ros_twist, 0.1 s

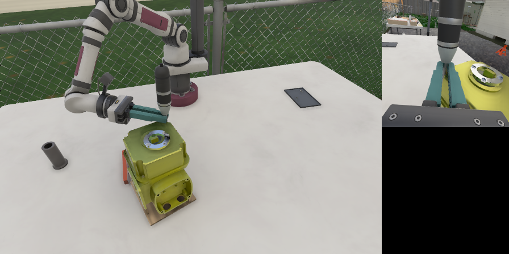R 403 -109 206, 37 92 -15, 93 -37 5, 9. Camera 866 -125 561, -74 15 -65, 22 97 -4

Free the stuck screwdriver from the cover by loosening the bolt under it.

twist: {linear: {x: 0.000, y: 0.000, z: 0.000}, angular: {x: 0.00, y: 0.00, z: 0.00}}
gripper: {position: 0.000}
